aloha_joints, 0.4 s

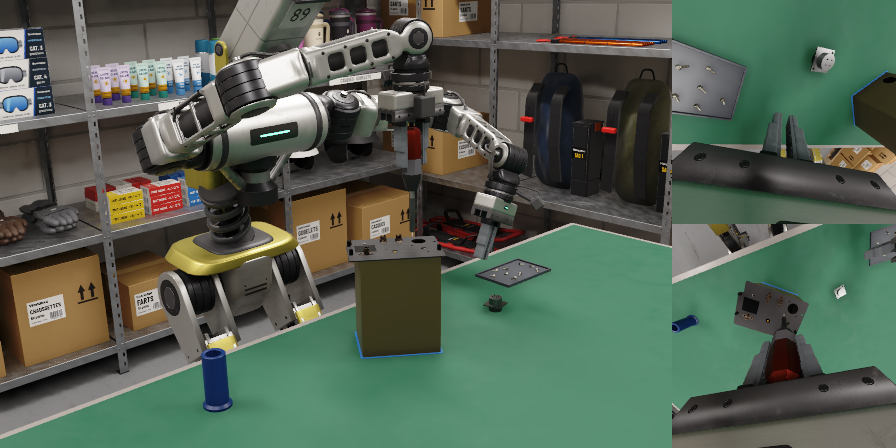R joints 116 0 -89 65 -67 102 -107, 442 50 1107, 0 0 -100, 9 100 0, 33. L joints 63 80 -76 104 -74 71 27, 375 332 843, -2 -40 -92, 16 -91 39, 8. Torso joints 367. Base. Camera 1397 -947 1420, -73 62 -30, 66 75 -4
[1.097, 1.403, -1.327, 1.821, -1.298, 1.240, 0.469, 0.07, 2.019, 0.002, -1.545, 1.137, -1.171, 1.773, -1.869, 0.30, 0.367, 0.000, 0.000, 0.000]

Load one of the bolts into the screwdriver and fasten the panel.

[1.198, 1.375, -1.454, 1.787, -1.595, 1.301, 1.143, 0.08, 2.024, -0.001, -1.542, 1.130, -1.169, 1.779, -1.874, 0.21, 0.364, 0.000, 0.000, 0.000]
